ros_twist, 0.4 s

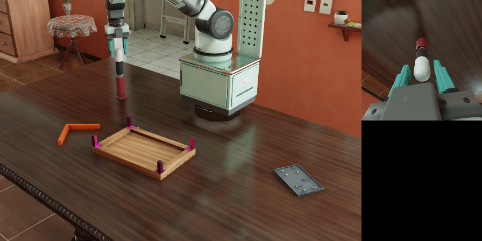R 163 -420 213, 0 0 -100, 87 -49 0, 50. Camera 1365 983 815, -67 -58 -46, -65 76 0

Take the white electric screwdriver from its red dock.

twist: {linear: {x: -0.001, y: -0.002, z: -0.060}, angular: {x: 0.00, y: 0.00, z: 0.00}}
gripper: {position: 0.050}
